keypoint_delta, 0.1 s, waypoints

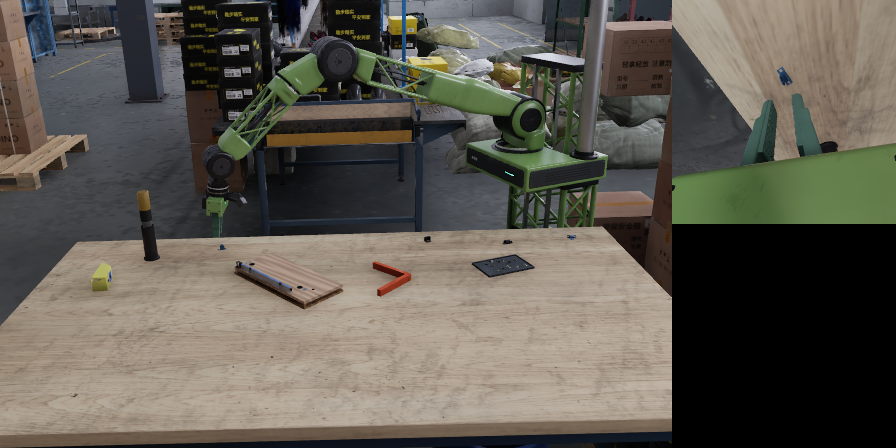R -399 801 1970, -11 99 2, -4 2 -100, 21. Base. Camera 845, -1 37 93, 100 3 0

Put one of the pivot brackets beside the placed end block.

R496510496509502497528502499 B500500500
